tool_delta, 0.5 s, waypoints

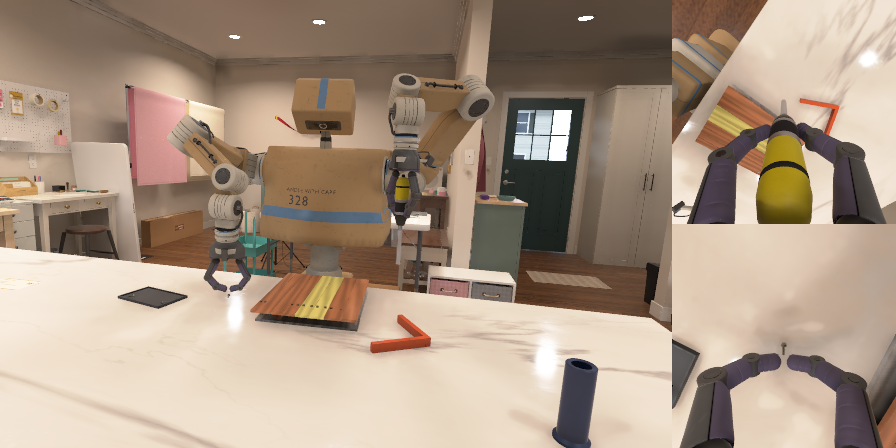R -277 362 1048, -1 99 10, 100 0 7, 5, tips 0 -11 130, 0 11 130. L 164 117 980, -1 100 -1, 51 0 -86, 25, tips 0 21 146, 0 -21 146. Base. Camera 378, 1 16 99, 100 -4 0

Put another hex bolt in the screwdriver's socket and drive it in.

R499500518500500499500t500500500i500500500 L500500499500500501486t500478491i500534483 B500500500
